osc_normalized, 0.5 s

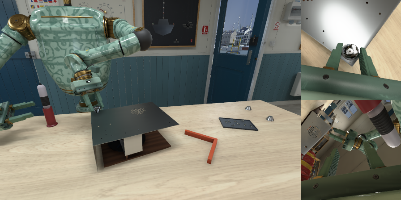R 394 -117 126, -20 97 15, -85 -25 47, 52. L 434 160 133, 38 33 -87, 65 -76 -1, 35. Base. Camera 1002 308 364, -93 13 -35, 15 99 -1

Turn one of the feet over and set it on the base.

[0.000, 0.000, 0.000, 0.000, 0.000, 0.000, 0.05, -0.002, 0.001, -0.028, 0.000, 0.000, 0.000, 0.47, 0.000, 0.000, 0.000]
